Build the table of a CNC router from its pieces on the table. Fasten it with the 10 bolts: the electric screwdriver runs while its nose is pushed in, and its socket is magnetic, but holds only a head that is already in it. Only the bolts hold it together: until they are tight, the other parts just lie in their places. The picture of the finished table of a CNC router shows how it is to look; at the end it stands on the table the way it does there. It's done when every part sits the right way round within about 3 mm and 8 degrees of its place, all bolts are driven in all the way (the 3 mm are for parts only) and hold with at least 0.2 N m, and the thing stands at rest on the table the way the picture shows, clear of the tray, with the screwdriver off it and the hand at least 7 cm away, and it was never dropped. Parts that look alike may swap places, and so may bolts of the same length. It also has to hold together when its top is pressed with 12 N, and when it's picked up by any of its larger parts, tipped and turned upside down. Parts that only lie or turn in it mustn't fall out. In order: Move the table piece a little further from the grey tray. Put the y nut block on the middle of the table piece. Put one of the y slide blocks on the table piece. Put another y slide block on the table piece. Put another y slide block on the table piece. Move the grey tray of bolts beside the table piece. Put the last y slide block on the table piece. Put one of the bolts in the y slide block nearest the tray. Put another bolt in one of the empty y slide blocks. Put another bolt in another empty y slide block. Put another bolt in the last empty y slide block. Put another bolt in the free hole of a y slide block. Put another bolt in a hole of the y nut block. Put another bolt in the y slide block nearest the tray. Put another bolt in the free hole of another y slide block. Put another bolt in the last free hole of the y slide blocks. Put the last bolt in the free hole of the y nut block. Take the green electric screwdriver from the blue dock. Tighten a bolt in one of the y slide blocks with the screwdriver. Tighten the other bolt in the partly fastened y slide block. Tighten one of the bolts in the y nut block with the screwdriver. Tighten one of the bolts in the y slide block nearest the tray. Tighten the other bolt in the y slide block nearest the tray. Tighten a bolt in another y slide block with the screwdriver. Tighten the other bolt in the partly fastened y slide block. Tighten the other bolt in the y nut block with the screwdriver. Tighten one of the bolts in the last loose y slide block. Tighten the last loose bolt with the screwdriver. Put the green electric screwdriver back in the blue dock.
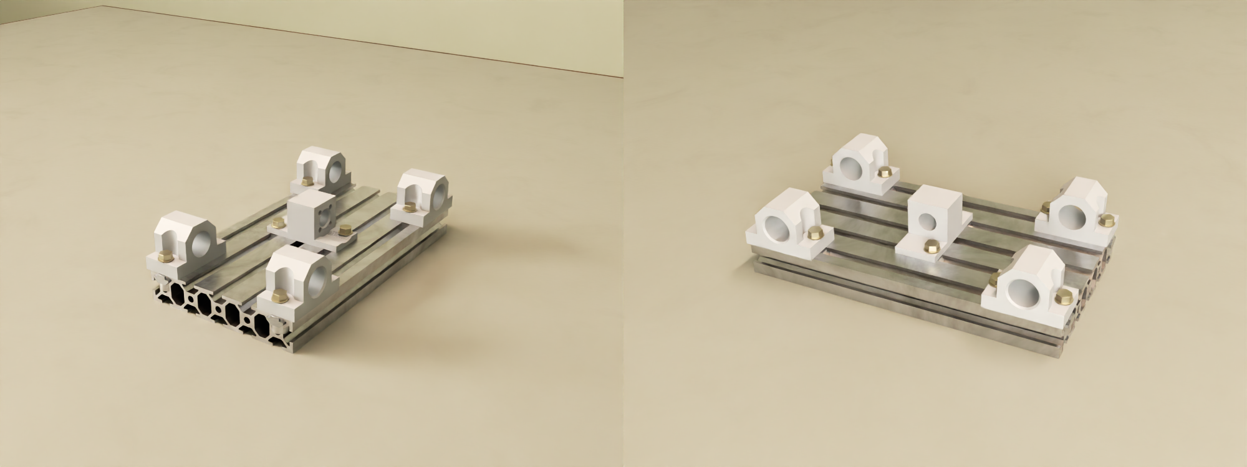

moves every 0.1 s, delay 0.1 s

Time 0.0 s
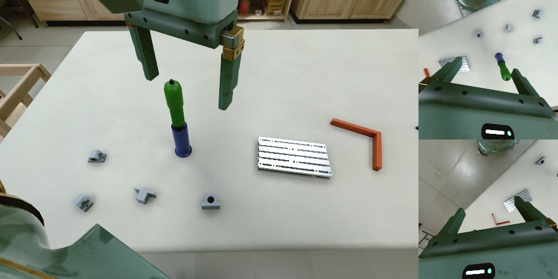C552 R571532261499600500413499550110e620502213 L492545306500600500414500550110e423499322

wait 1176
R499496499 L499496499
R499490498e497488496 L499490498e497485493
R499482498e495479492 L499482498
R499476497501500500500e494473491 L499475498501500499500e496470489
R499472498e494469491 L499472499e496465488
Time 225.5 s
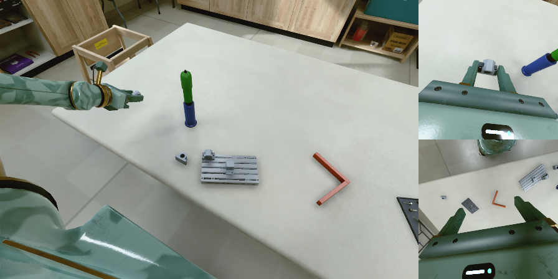C553 R580534272499600501413499549110e622498216 L439619393544555570585499447041e388542306

L533494468509502487500
L536495466508500486500
L534495466507497487500
L533496466506495488500
L533498466504493490500
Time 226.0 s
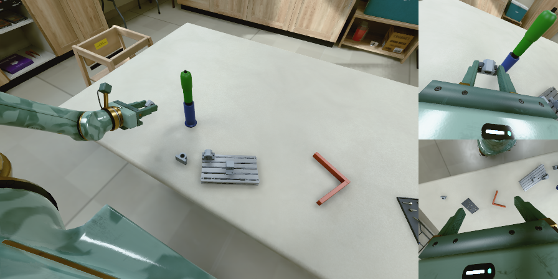C553 R580534273499600501413499549110e622498216 L456617375553532578584487448041e388545306

L532499467502491491500
L532501468500489494500
L531504468498489496500
L529506467497488498500
L527508467496487500500
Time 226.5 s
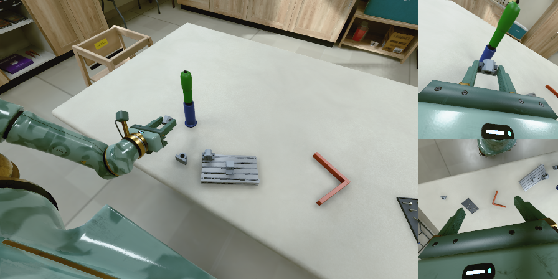C553 R580534272500600501413499549110e622498216 L471617359543526586590477462041e394554310

L528511467494488503500
L530513467492488505500
L530514466491489506500
L529514466490491508500
L528514465489492510500
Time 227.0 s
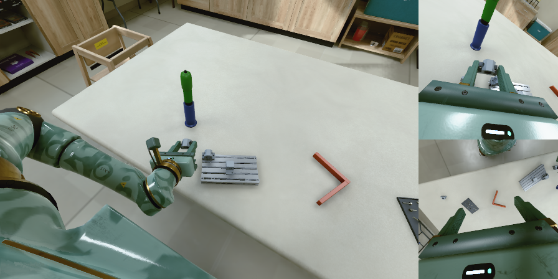C553 R580534272500600501413499549110e622498216 L489625339519541589597481488041e415581311

L526514465489494511500
L521516470490496511500
L516519477491498510500
L509518487494499506500
L504515496
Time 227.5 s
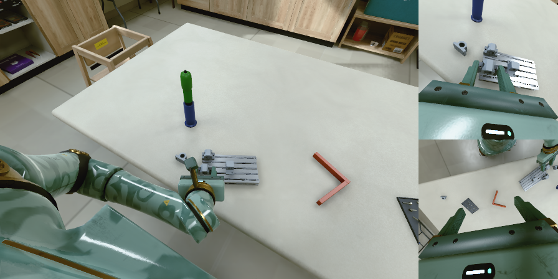C553 R580534272499600501413499549110e622498216 L500633325503558581600498497041e429596302

L501509500e503498505
hold
hold
hold
hold
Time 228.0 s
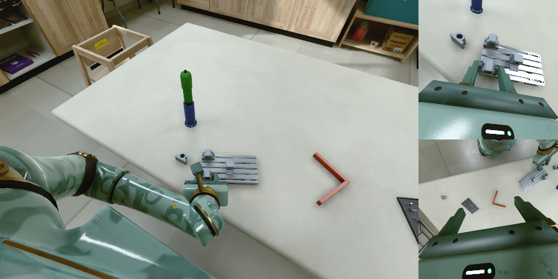C553 R580534272499600501413499549110e622498216 L501637324502560580600500498041e431597302

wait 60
L500502500500501500500
L500506501
L500506501500501500500
L501505500
hold
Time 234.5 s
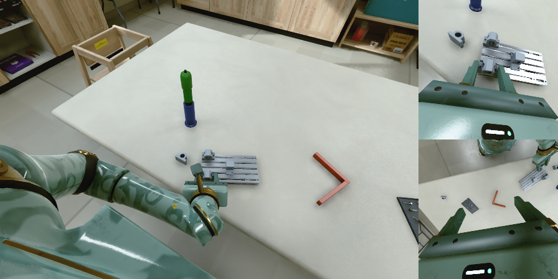C553 R580534272499600501413499549110e622498216 L501639324503560580600500497041e431596303

L500501500
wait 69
L499501500
hold
L499501500499500500500
hold
hold
hold
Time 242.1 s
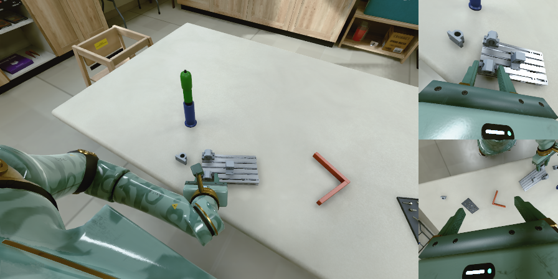C553 R580534272499600501413499549110e622498216 L501640324503560580600500496041e431596303

hold
hold
hold
hold
hold
hold
hold
hold
hold
hold
hold
hold
hold
hold
hold
hold
hold
hold
hold
hold
hold
hold
hold
hold
hold
hold
hold
hold
hold
hold
hold
hold
hold
hold
hold
hold
hold
hold
hold
hold
hold
hold
hold
hold
hold
hold
hold
hold
hold
hold
hold
hold
hold
hold
hold
hold
hold
hold
hold
hold
hold
hold
L499501499
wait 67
L499501499500500500514
L499501499500500500513
hold
L500500500
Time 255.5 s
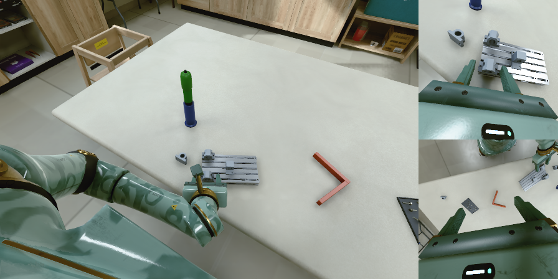C553 R580534272499600501413499549110e622498216 L501640324503560580600500496054e431596303

hold
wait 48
L500496500
L499489500
L499480499
L500472499
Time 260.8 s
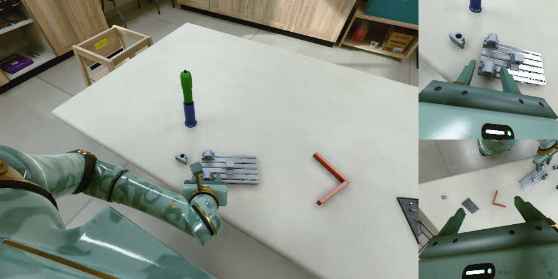C553 R580534272499600501413499549110e622498216 L501635324503560580600500496054e430596302

L500467500
L501463501
L502466502
L501474501
L500485499
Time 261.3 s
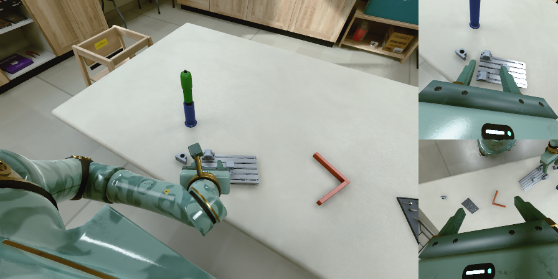C553 R580534272499600501413499549110e622498216 L502619324503561579600500496054e430598300

L500493500
hold
hold
hold
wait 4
Le500497504
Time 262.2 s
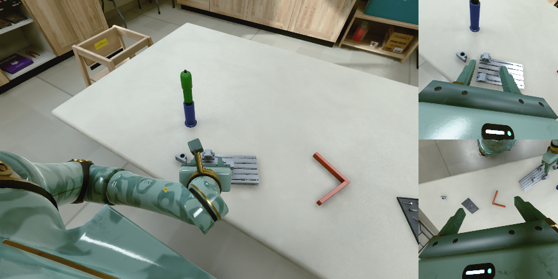C553 R580534272499600501413499549110e622498216 L502616324503560580600500496054e431599299

L499500505499500501500
L496502515498499502500e498490514
L493503527496497503500e496484522
L488500538494495504500e494476528
L483495546492492504500e491467532
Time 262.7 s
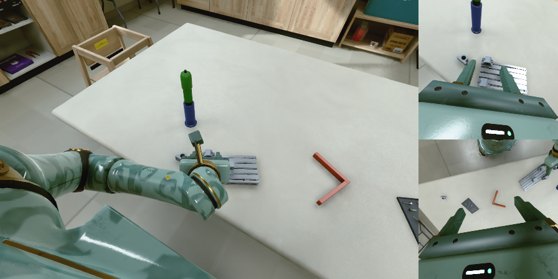C553 R580534273499600501413499549110e622498216 L500618333498564577600503499054e429591308

L477487553490489502500e489459535
L471477556488486499500e485452534
L468466553487483495500e482448528
L467455548486480491500e479445522
L469446538486479486500e477445515
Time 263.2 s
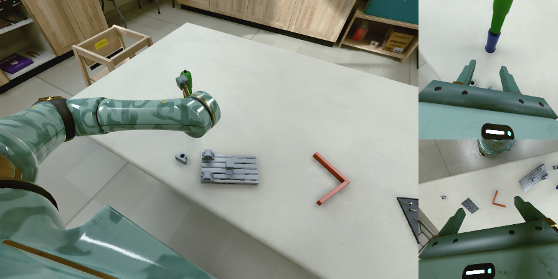C553 R580534272499600501413499549110e622498216 L487608359483577562598505521054e423571322

L473440528487480481500e475448507
L478437519488482478500
L482438511489485477500e476461496
L487445505491488479500
L491453501494491482500
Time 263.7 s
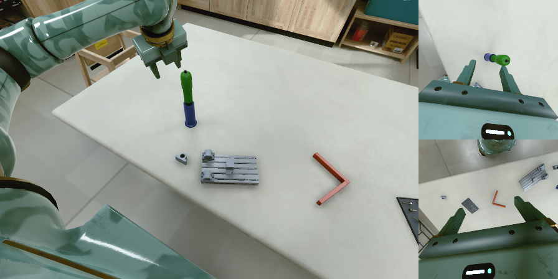C553 R580534272499600501413499549110e622498216 L472576374497593537582481555054e410545325

L494465499496495486500e488484493
L497480498497497492500
L499492499
L500499500
hold
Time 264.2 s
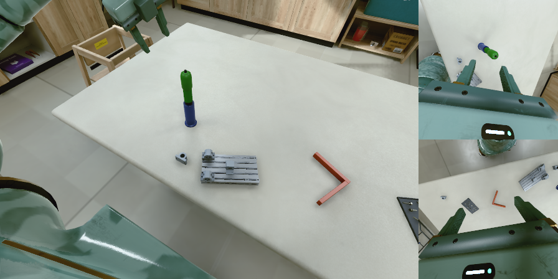C553 R580534272500600501413499549110e622498216 L469560374514594531570469564054e405537323

hold
hold
hold
hold
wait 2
B501497500
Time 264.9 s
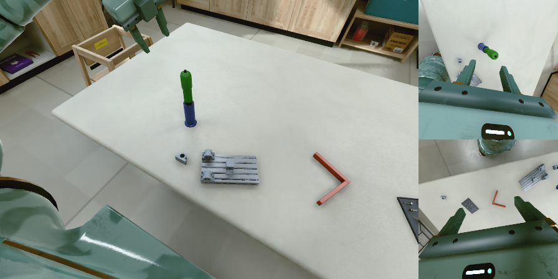C553 R580534272499600501413499549110e622498216 L469560374513594531570469564054e404537322

B502490500
B503484500
B504478499
B505471499
B506464499
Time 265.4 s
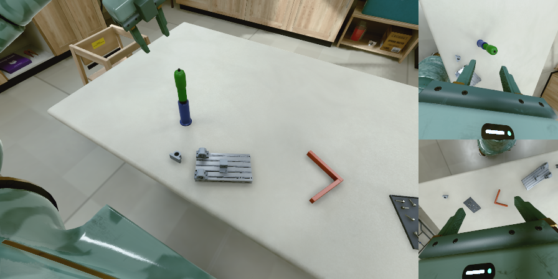C552 R578536275500600501413499549110e620500219 L467563376513594531570469565054e402540324

B507459499
B509454499
B510448499
B510444499
B511440498
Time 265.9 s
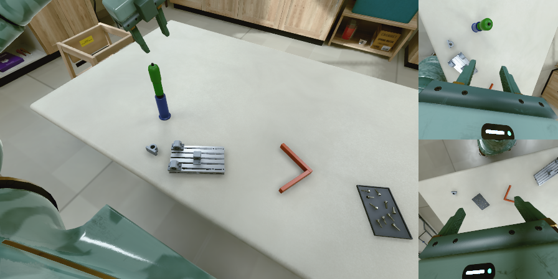C552 R584538272500600501414499550110e629502213 L475564375514594530571469563054e413541322

B512436498
B512434499
B512432498
B513431498
B513428498
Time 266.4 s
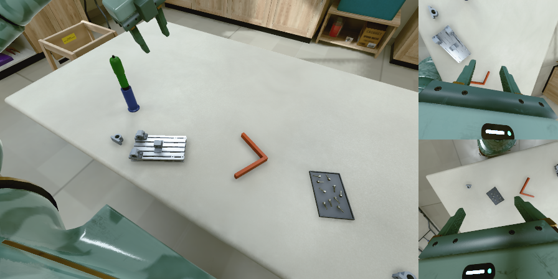C552 R582537274499600501413499549110e624501218 L472563375513594531570469564054e407540323

B513428498
B513429498
B513431499
B512433499
B512436498
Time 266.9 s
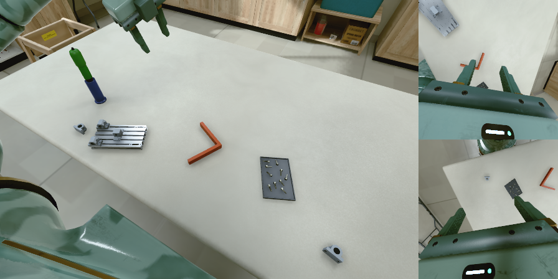C552 R585537269499600501414499551110e629501211 L476563373514594530571469563054e414540322

B512438498
B511441499
B509446499
B509450499
B508455499
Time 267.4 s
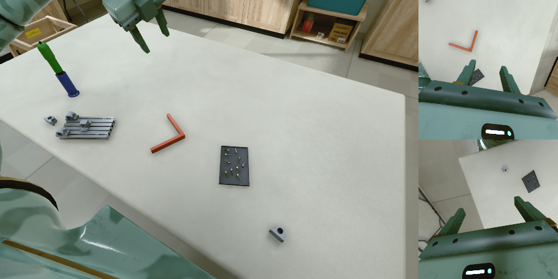C552 R583536271499600501414499551110e624500214 L474562374514594530571469563054e408540324

B507462499
B506468499
L497500500500500499500 B505474499
B504481499
L499500500 B502487500
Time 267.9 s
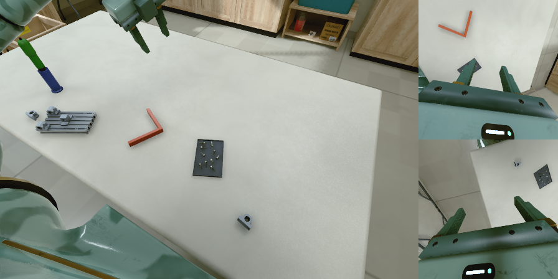C552 R584539274499600501413499550110e626503218 L474565377514594531570469564054e409542325

B501494500
hold
hold
hold
hold
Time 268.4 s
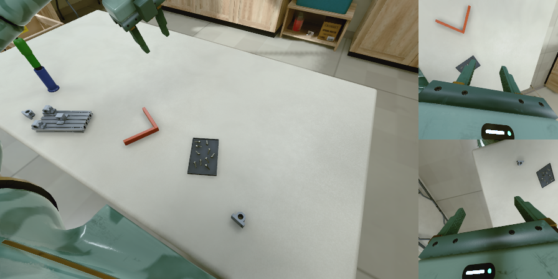C553 R580536275499600501412499548110e623500219 L468563375514594531569469565054e404540323

hold
hold
hold
hold
hold
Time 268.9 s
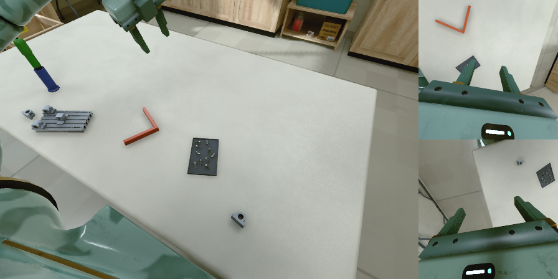C553 R580536275499600501412499548110e623500219 L468563375514594531569469565054e404540323

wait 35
L503500495499502500500
L508501488497505501500
L515501480494509502500
L521500472491513503500
L526501464489516504500
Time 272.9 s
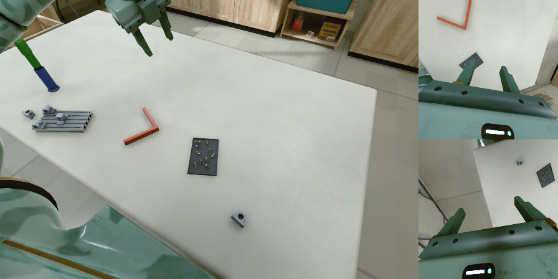C553 R580536275500600501412499548110e623500219 L473563369515596523576474559054e407539325

L527502460488517504500
L527505458488517504500
L528510457488517504500
L528514457488518504500
L525517461488517504500
